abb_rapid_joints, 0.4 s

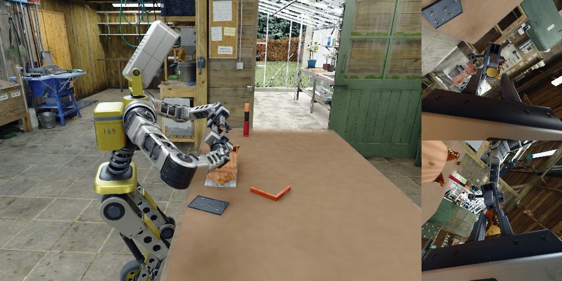R joints 58 71 -81 125 25 31 -97, 374 -79 274, 23 96 18, -78 7 62, 27. L joints 60 36 -60 105 131 -51 -111, 382 -45 280, -23 -96 -18, 57 -28 77, 42. Torso joints 368. Base. Camera 65 -1239 646, 22 92 -32, 97 -23 0
T_ROB_R: MoveAbsJ [57.8,71.1,-81.0,124.8,24.5,30.6,-96.7], vmax, fine, tool0;
T_ROB_R: g_MoveTo 26.8;
T_ROB_L: MoveAbsJ [59.8,36.3,-59.8,105.0,131.0,-50.9,-111.0], vmax, fine, tool0;
T_ROB_L: g_MoveTo 41.8;
Set_torso [367.7];
Set_base [0.0,0.0,0.0];

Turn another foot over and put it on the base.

T_ROB_R: MoveAbsJ [57.7,71.1,-81.0,124.8,24.5,30.6,-96.8], vmax, fine, tool0;
T_ROB_R: g_MoveTo 0.0;
T_ROB_L: MoveAbsJ [60.8,34.3,-62.1,105.1,129.8,-48.3,-110.2], vmax, fine, tool0;
Set_base [0.0,-0.1,0.0];
